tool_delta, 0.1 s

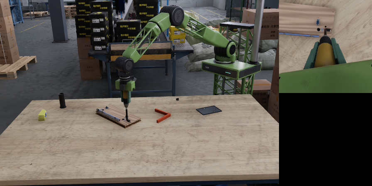R -107 691 1614, -1 100 -1, 89 0 -45, 34. Base. Camera 845, -1 37 93, 100 3 0

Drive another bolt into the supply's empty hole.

R500499501500500500490 B500500500
